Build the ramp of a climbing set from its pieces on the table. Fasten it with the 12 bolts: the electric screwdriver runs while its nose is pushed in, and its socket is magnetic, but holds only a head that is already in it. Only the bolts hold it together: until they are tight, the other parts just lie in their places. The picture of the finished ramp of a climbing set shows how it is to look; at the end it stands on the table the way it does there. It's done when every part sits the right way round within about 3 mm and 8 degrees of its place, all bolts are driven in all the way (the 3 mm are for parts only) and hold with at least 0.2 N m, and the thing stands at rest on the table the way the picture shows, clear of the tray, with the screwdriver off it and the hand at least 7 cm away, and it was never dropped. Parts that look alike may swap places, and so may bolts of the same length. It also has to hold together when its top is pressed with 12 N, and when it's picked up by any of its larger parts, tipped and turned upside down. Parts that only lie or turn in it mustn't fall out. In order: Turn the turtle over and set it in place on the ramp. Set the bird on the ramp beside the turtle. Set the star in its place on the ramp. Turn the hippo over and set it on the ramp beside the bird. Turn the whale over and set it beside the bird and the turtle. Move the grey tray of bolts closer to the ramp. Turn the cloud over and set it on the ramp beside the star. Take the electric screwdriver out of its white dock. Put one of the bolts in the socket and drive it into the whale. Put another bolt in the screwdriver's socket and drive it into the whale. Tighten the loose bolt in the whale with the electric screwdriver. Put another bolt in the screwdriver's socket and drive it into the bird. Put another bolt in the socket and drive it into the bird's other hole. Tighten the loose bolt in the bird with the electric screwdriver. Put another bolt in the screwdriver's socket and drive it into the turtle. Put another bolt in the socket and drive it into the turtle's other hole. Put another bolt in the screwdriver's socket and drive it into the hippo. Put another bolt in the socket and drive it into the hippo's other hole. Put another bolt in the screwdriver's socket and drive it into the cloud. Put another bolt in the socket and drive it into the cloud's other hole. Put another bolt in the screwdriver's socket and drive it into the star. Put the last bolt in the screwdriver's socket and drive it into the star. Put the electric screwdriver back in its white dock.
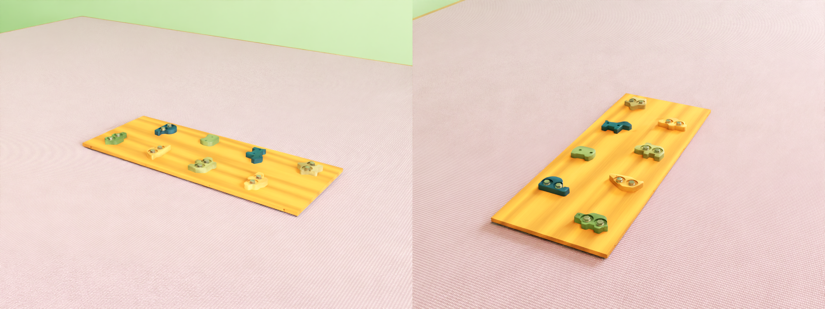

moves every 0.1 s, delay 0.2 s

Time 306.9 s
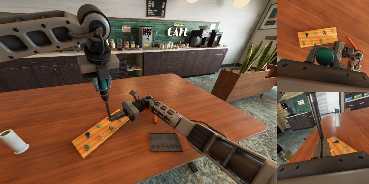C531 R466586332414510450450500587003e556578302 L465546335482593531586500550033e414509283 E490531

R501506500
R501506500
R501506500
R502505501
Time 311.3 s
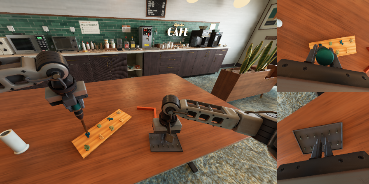C531 R530610321500600500400500494009e597559296 L434568332481592533586500550033e389522268 E490531

hold
hold
hold
hold
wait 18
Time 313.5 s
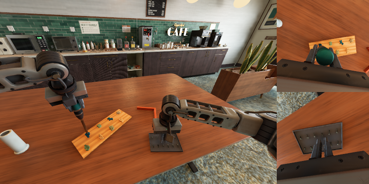C531 R530610321500600500400500494009e597559296 L434568332481592533586500550033e389522268 E490531

hold
hold
hold
hold
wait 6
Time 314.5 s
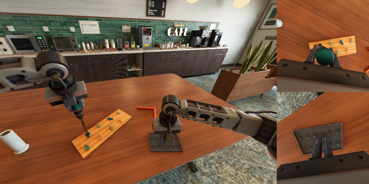C531 R530610321500600500400500494009e597559296 L434568332481592533586500550033e389522268 E490531

hold
hold
hold
hold
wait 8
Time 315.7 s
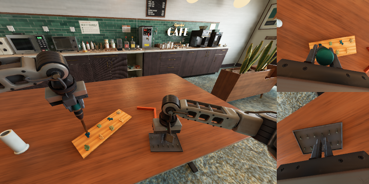C531 R530610321500600500400500494009e597559296 L434568332481592533586500550033e389522268 E490531

hold
hold
hold
hold
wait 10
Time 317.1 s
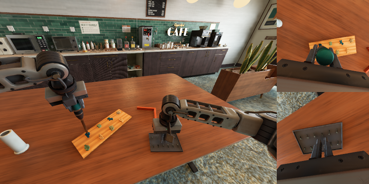C531 R530610321500600500400500494009e597559296 L434568332481592533586500550033e389522268 E490531

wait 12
R500503498500502500500 L500501500
R500507496500505500500 L500503499
R500508497 L499504499
R500508499 L499504499
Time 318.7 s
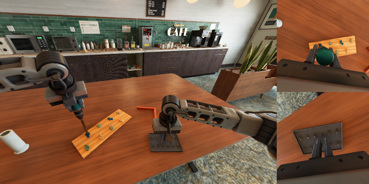C531 R530610321500600500400500495009e597560296 L434568332481592533586500550033e389523268 E490531

R500506500 L500503499
R500504500 L500502500
L500501500
R500501499500501500497
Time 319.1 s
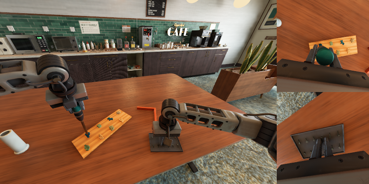C531 R530614320500600500400500499009e598561295 L434570332481592533586500550033e388523268 E490531

hold
R500502500500500500497
hold
hold
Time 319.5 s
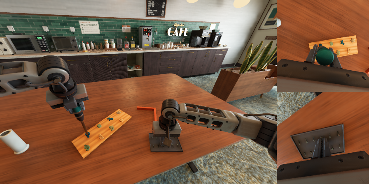C531 R529614320500600500400500500003e598561295 L434571332481592533586500550033e388524268 E490531

R500501500500500500508
hold
hold
hold
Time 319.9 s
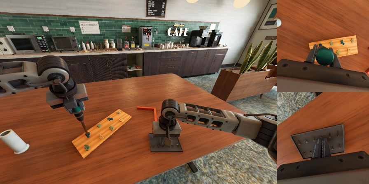C531 R529614320500600500400500499002e597561296 L434571332481592533586500550033e388524268 E490531

R500501500500500500508
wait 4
Le499513503
Re500501499
hold
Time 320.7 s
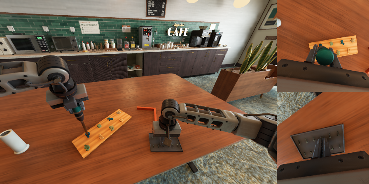C531 R529614320500600500400500499003e597561296 L434571332481592533586500550033e388524268 E490531

hold
hold
hold
R500496500
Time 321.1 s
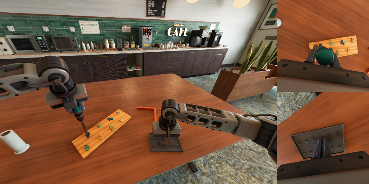C531 R529614320500600500400500499003e597562295 L434571332481592533586500550033e388528269 E490531

R499490500500500501500
R489484503499508504500
R476482507498518507500
R463487511497523509500
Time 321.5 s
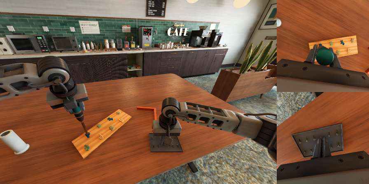C531 R529612320499600500400499499003e598561295 L434571332481592533586500550033e388528269 E490531

R453494514496525511500
R448498514494525511500
R447499513494525510500
R448498514493525510500
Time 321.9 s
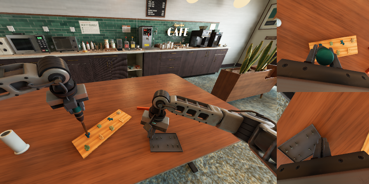C531 R511607325484599497408486536003e589563301 L434571332481592533586500550033e388528269 E490531

R448498516492524510500
R449499516491524510500
R449499516490524509500
R450499515489523509500
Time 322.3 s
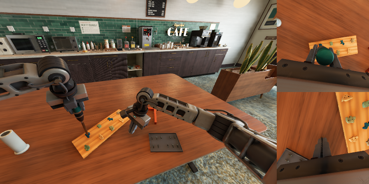C531 R488606332468595494430481569003e572567305 L434571332481592533586500550033e388528269 E490531

R450498514488523509500
R452498514488522509500
R454499514487521509500
R464504511490517507500
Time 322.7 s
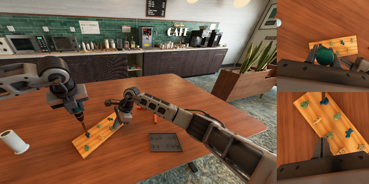C531 R466606338453588491462489592003e555569307 L434571332481592533586500550033e388528269 E490531

R477510508495510504500
R489513505498504502500
R497512502
R500510500
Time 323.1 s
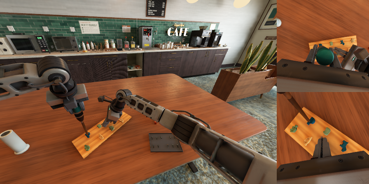C531 R452608342444582490482500598003e542569306 L434571332481592533586500550033e388528269 E490531

R501509500
R501508500
R502509500
R503510500
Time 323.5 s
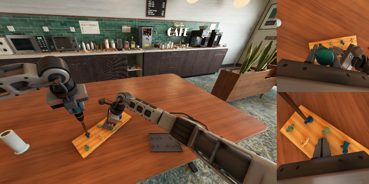C531 R452612343443582490482499598003e540571305 L434571332481592533586500550033e388528269 E490531

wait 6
R502512500
R502513500
R503514500
R503515500
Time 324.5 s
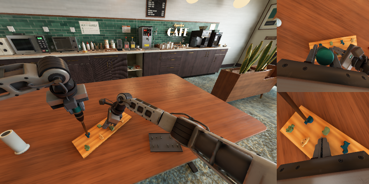C531 R451612343442581490482499598003e541571305 L434571332481592533586500550033e388528269 E490531

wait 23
L500500502499500500500
L500500503
hold
L499501501
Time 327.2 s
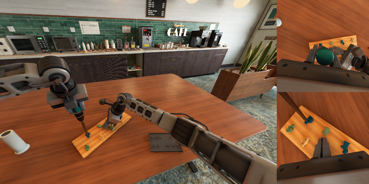C531 R451612343442581490482499598003e541571305 L434571332481593532586500550033e388528269 E490531

L499502501
L499503501
L500504501
L500503501
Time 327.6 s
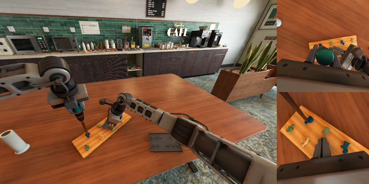C531 R451612343442581490482499598003e541571305 L434572332481593532586500550033e388528269 E490531

L500502501
hold
hold
hold
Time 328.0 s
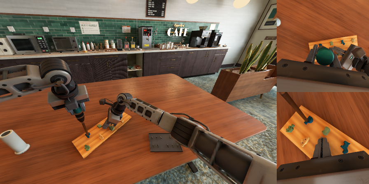C531 R451612343442581490482499598003e541571305 L434573332481593532586500550033e388529270 E490531

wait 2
Le500506501
hold
L499501501
hold
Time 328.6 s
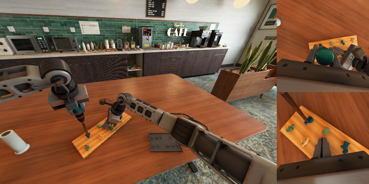C531 R451612343442581490482499598003e541571305 L434573332481593533586500550033e388530270 E490531

hold
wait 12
L500500501
L501500501501500501500
L501501500
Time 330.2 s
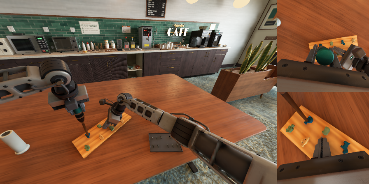C531 R451612343442581490482499598003e541572305 L433573332481593532586500550033e388531270 E490531

L500502501
L499503501
L499505501
L499506501
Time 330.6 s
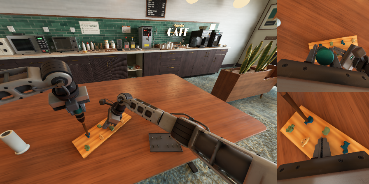C531 R451612343442581490482499598003e541572305 L434573332480592533586501550033e388531270 E490531

L499508501
L499508501
L500508501
hold
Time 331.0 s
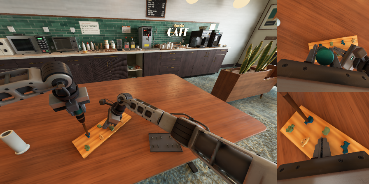C531 R451612343442581490482499598003e541572305 L434574332480592534586500550033e388531270 E490531

L499508500
hold
hold
hold
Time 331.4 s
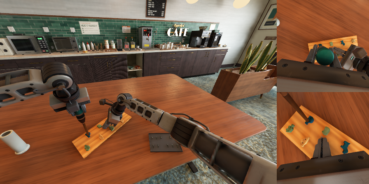C531 R451612343442581490482499598003e541572305 L434574332480592535586500550033e388532270 E490531

hold
hold
L499506501
hold
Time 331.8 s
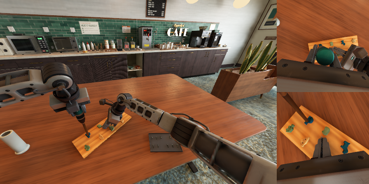C531 R451612343442581490482499598003e541572305 L434575332480592534586500550033e388532270 E490531

L499506500
L499504501
L500501501
L499501500
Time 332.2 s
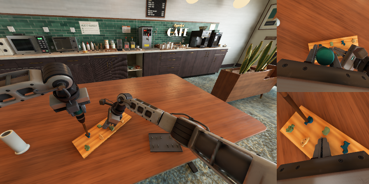C531 R451612343442581490482499598003e541572305 L434575332479592534586501550033e388532270 E490531

hold
L499502501
hold
L500502501
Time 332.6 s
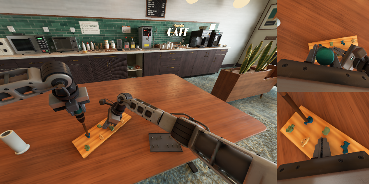C531 R451612343442581490482499598003e541572305 L434574332480592534586500550033e388531270 E490531

hold
Le501515502
hold
L499501501
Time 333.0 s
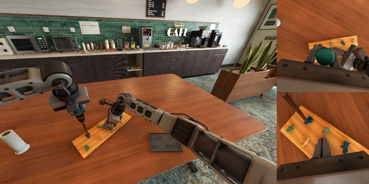C531 R451612343442581490482499598003e541572305 L434574332480592534586501550033e388531270 E490531

L499498501
L499497501
hold
hold
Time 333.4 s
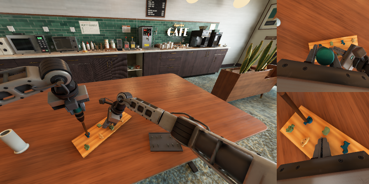C531 R451611343442581490482499598003e541571305 L434572332480592533586501550033e388533270 E490531

hold
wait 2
Re498499498
hold
hold
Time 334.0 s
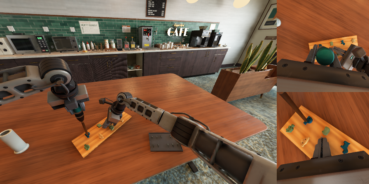C531 R451611343442581490482499598003e541571305 L434572332480592533586501550033e389533270 E490531

hold
hold
hold
hold
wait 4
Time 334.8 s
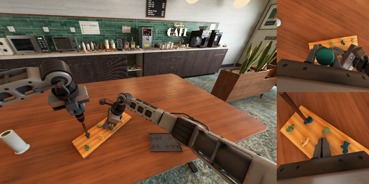C531 R451612343442581490482499598003e541571305 L434573332480592533586501550033e388534270 E490531

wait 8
L500501501
L500503501
L500504501
L499505501
L499505501
L499507501
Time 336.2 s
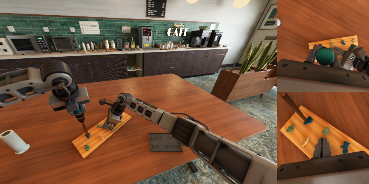C531 R451612343442581490482499598003e541571305 L434574332480592533586501550033e388534270 E490531

L500508501
hold
hold
L500506501499500499500
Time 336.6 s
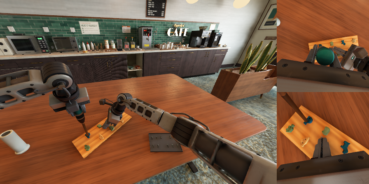C531 R451612343442581490482499598003e541571305 L434575332479592534586501551033e388534270 E490531

hold
L500506501
hold
hold
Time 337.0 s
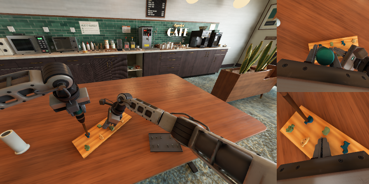C531 R451612343442581490482499598003e541571305 L434575332479592534586501551033e388535270 E490531

hold
hold
hold
hold
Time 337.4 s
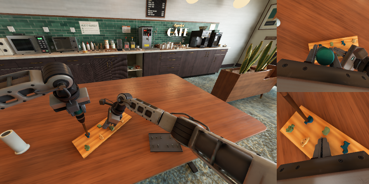C531 R451612343442581490482499598003e541571305 L434575332479592534586501551033e388535270 E490531

L500504500
L500501500
L500501500
L500501500
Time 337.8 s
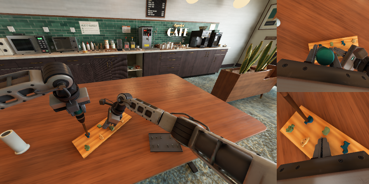C531 R451612343442581490482499598003e541571305 L434574332479592534586501551033e388534270 E490531

hold
hold
hold
hold
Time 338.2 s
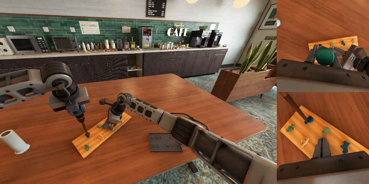C531 R451612343442581490482499598003e541571305 L434574332479592534586501551033e388534270 E490531

Le502511502
Re498503499
L500501501e501503501
hold
hold
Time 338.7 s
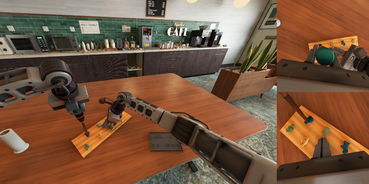C531 R451611343442581490482499598003e541571305 L434574332479592534586501550033e389536270 E490531

hold
hold
hold
hold
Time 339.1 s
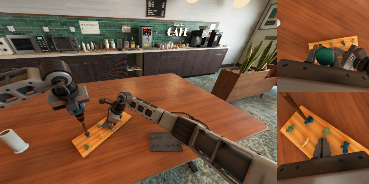C531 R451611343442581490482499598003e541571306 L434573332479592534586501551033e389536271 E490531

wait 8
L500499500
L500495500
R503513500 L500491500
R503509500 L500488501
R503504500 L503484502
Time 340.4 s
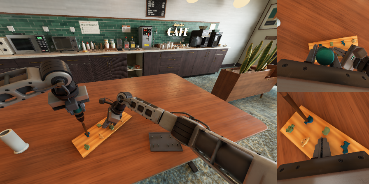C531 R451611343442581490482499598003e541571305 L434573332479592534586501551033e389535270 E490531

R503497500 L508476502
R502487499498498503500 L518472502e513479511
R500475498495494512500 L530473504e519468514
R507473496491491520500 L537475505e526467517
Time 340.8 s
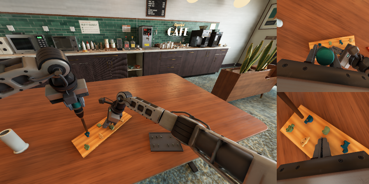C531 R452610343444582490482500598003e542570305 L436565332480592533586501550033e391532272 E490531

R517475495488488527500 L540475505e529469516
R527477494487487532500 L539477505501500499500e531472514
R534478494488487534500 L538478506e531476512
R531481493489489531500 L530483505e526480508
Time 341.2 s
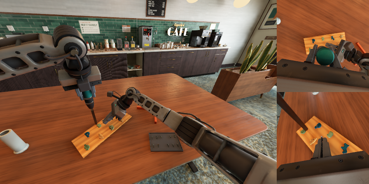C531 R456599341426561473469505595003e547573305 L451553334480592533586501551033e402518279 E490531

R523485490490491527500 L520489503
R509491488493494518500 L510494501e509491501
R495497490497497508500
R491500493
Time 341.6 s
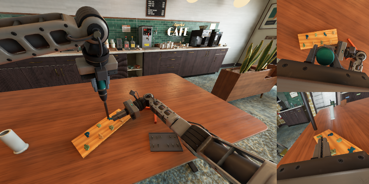C531 R468591338413516453452501588003e551580301 L464546336481592533586500551033e413509283 E490531

hold
hold
hold
hold
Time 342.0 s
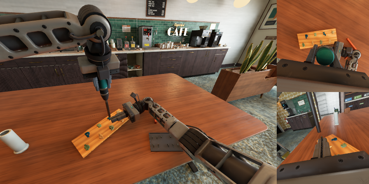C531 R467590335414509450450500587003e549581299 L465546336481592534586500551033e414508282 E490531

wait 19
R499499499
R498496497
R498494497
R498493498
